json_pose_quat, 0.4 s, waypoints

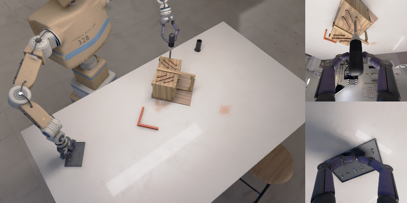R 315 -556 773, 0 7 -100, -8 99 7, 8, tips 0 -12 130, 0 12 131. L 513 230 1098, 48 -34 -81, 56 83 -2, 28, tips 0 22 145, 0 -23 146. Base. Camera 996 -780 2135, -28 47 -84, 85 52 0
{"right": {"position": [0.315, -0.556, 0.773], "rotation": [0.000, 0.041, -0.999, -0.033], "gripper": 0.008, "thumb": [0.000, -0.012, 0.130], "index": [0.000, 0.012, 0.131]}, "left": {"position": [0.513, 0.230, 1.098], "rotation": [0.295, 0.276, 0.909, -0.099], "gripper": 0.028, "thumb": [0.000, 0.022, 0.145], "index": [0.000, -0.023, 0.146]}, "base": [0.000, 0.000, 0.000]}

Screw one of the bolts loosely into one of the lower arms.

{"right": {"position": [0.316, -0.556, 0.773], "rotation": [-0.001, 0.041, -0.999, -0.032]}, "left": {"position": [0.512, 0.230, 1.096], "gripper": 0.014, "thumb": [0.000, -0.006, 0.133], "index": [0.000, 0.018, 0.123]}}
